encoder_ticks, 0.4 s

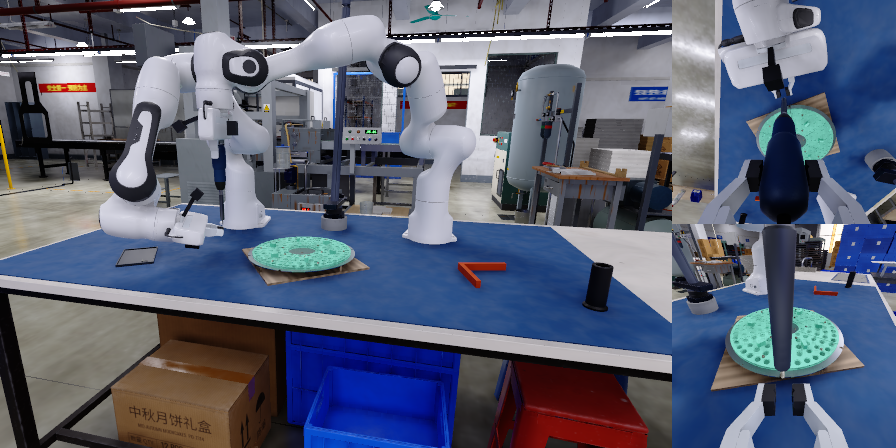R joints -9 38 6 117 55 91 23, 493 -208 103, -46 87 -17, 88 47 0, 14. L joints 25 34 38 80 -21 72 -10, 486 -201 312, 1 0 -100, -96 -27 -1, 36. Camera 1406 326 380, -95 -21 -24, -22 97 1
1942,2481,2118,3384,2675,3085,2306,14,2333,2435,2476,2961,1805,2871,1932,36

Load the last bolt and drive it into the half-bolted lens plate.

1942,2481,2118,3384,2675,3085,2306,14,2330,2433,2478,2960,1805,2874,1918,27
